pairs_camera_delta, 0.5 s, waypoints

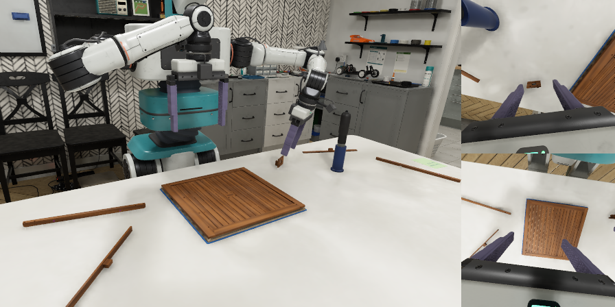R -85 -80 844, -3 94 35, 86 -16 49, 128. L 211 -19 1143, -26 86 45, -47 29 -83, 79. Base. Camera 457, 3 -94 -35

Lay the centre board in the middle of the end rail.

R: position x=+0 y=+0 z=+0 | L: position x=+0 y=-3 z=+18 rotation rx=+0.0 ry=+2.1 rz=+1.2
